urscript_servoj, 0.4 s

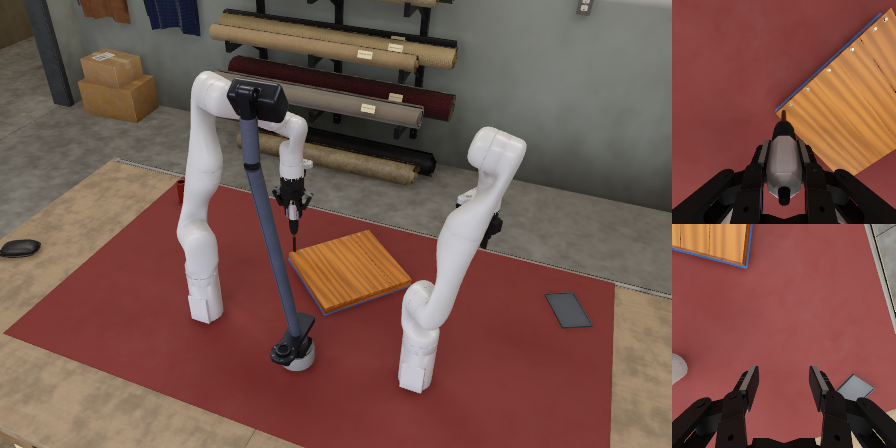R joints -42 18 -38 107 12 60 59, 419 -400 981, 0 1 -100, 87 -49 0, 56. L joints 38 14 19 112 -5 54 -22, 390 189 963, 0 0 -100, 8 -100 0, 29. Camera -997 -499 2074, 74 29 -60, 37 -93 1
servoj([-0.7280, 0.3120, -0.6716, 1.8659, 0.2154, 1.0429, 1.0322]) # right
rq_move(89) # right
servoj([0.6668, 0.2438, 0.3250, 1.9592, -0.0916, 0.9438, -0.3755]) # left
rq_move(170) # left

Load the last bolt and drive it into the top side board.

servoj([0.6655, 0.2536, 0.3236, 1.9764, -0.0922, 0.9146, -0.3739]) # left
rq_move(211) # left
